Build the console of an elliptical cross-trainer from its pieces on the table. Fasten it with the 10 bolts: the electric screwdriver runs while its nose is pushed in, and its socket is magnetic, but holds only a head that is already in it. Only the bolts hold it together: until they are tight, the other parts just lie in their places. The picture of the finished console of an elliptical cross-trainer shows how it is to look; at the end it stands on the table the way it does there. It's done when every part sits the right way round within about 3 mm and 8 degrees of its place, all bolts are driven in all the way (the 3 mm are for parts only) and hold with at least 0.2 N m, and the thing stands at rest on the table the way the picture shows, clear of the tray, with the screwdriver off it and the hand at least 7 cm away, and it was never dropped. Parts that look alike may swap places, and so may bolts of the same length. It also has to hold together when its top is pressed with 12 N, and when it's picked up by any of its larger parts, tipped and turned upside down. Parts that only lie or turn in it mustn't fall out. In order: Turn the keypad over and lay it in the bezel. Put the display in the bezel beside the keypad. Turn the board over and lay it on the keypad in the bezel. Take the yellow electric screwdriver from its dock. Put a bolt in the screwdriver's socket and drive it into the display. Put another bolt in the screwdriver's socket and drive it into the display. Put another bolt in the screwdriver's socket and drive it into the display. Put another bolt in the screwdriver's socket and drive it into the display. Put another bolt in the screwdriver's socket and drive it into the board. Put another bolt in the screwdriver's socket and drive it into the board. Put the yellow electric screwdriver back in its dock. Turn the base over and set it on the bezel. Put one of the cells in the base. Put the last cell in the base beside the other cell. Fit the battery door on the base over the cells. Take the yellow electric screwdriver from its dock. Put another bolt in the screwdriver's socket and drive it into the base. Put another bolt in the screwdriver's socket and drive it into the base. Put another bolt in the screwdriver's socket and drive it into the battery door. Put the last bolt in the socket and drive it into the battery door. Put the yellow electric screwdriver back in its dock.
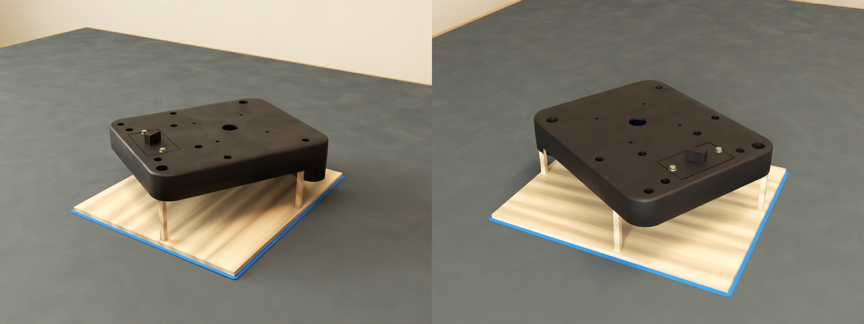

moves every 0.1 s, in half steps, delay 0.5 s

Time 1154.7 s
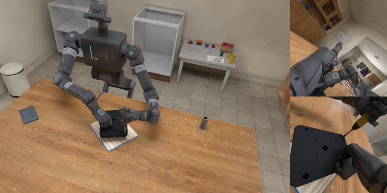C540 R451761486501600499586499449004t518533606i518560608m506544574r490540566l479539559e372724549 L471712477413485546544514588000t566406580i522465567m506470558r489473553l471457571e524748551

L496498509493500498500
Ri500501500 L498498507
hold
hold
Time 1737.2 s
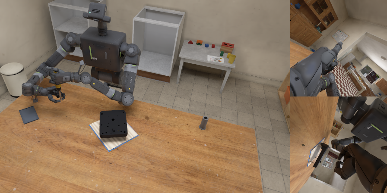C540 R378740516577520440561500579004t518533607i518560608m507543568r490542559l478541554e324739599 L365687524407489536534519592000t566405579i521466565m506470559r489473554l471457571e480746536

R500510506l501499502 L506482500499500498500
R491518511 L515472496503500495500
R471512521507504502500m499500501 L541476482506498486500e536466460
R460502526514508506500 L568492468510498478500
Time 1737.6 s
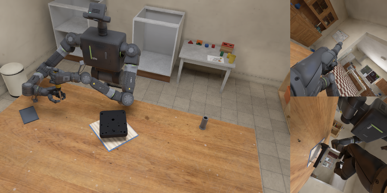C540 R378740516577520440561500579004t518534606i518561608m507543573r490541564l478540558e324739599 L365687524408489536534519592000t566405579i521466565m506470559r489473554l471457571e480746536

R470498513527518515500 L592504457513498471500e605442447
R490504495539524520500 L601508452513500471500
R499506482547528524500 L606508448513502473500e631424462
R502508477548528523500 L602510450513506480500
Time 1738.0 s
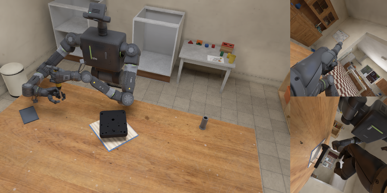C540 R376743518577521440562500579004t518534606i518561608m506543574r490541566l479539559e323740602 L368684522407491536534516593000t566405579i521466565m506470559r489473554l471457571e481743532

R500506477547530524500 L603512447510510485500e638418493
R502506479546530522500 L603516447507512490500
R502506477546528522500 L605516447505512494500
R503506474546528522500 L604514449504510501500e597460539
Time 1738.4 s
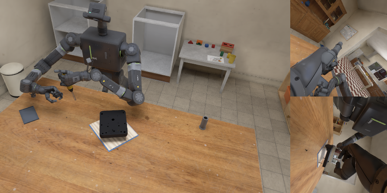C540 R371745518565543437573490568004t518534606i518561608m506543574r490541566l479539559e318735605 L386687513406504535535502594000t566405579i521466565m506470559r489473554l471457571e503732524

R502508472546528522500 L601514448502510506500e564504548
R502508472547530524500 L603514447497512511500
R502510472547530524500 L603514447492512517500
R500510473547528524500 L604518451490510522500
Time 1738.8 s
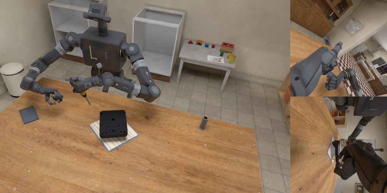C540 R371748514544570445586484548004t518534606i518561608m506543574r490541566l479539559e316730599 L405690503409508541541493591000t566405579i521466565m506470559r489473554l471457571e528718526

R501508475543528521500 L597518455484506525500
R501508475542526521500 L590520459483504526500
R500508479536522517500 L568526470485504521500
R499506484529518514500 L549536482490504515500
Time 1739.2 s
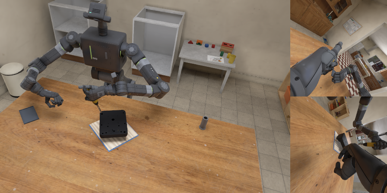C540 R370751509523590464596486526004t518534606i518561608m506543574r490541566l479539559e317725589 L425693492412503547547497588000t566405579i521466565m506470559r489473554l471457571e537722535

R499504488522514510500 L525538493494502508500
R498502494515510508500 L508532500
R499500498 L499518504
L497506503
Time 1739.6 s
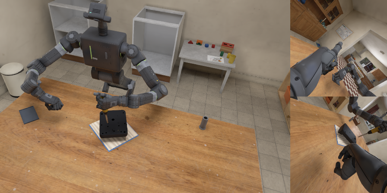C540 R370753505506599488600495507004t518534606i518561608m506543574r490541566l479539559e322720577 L443698483413493549548513587000t566405579i521466565m506470559r489473554l471457571e535734543

R499498502500500500500
hold
hold
hold
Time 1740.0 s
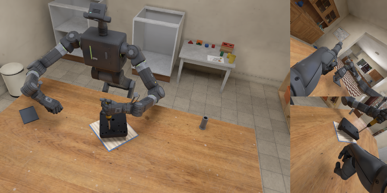C540 R369754503500600500600500499004t518534606i518561608m506543574r490541566l479539559e324718572 L447704482414491550548517586000t566405579i521466565m506470559r489473554l471457571e532739546

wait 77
R501500502500496500500
R504504507500488500500
R510508512500474500500
R514514519500462500500e513496482
R519518522500450500500
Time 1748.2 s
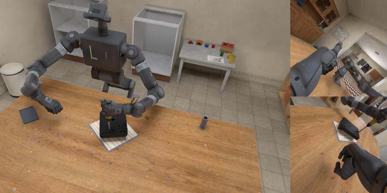C540 R369754503500600500600500499004t518534606i518561608m506543574r490541566l479539559e324718572 L447705482414491550548516586000t566405579i521466565m506470559r489473554l471457571e532739546

R520522525500444500500
R522522527500440500500
R520522527500440500500
R520522527500440500500
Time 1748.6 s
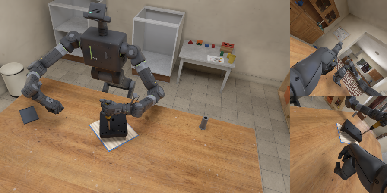C540 R371756505500600500599500514004t518534606i518561608m506543574r490541566l479539559e326718570 L447705482414491550548516586000t566405579i521466565m506470559r489473554l471457571e532739546

R520520527500442500500e524490474
R520520525500442500500e517478472
R519520524500444500500e513468471
R516524520500452500500e513470473
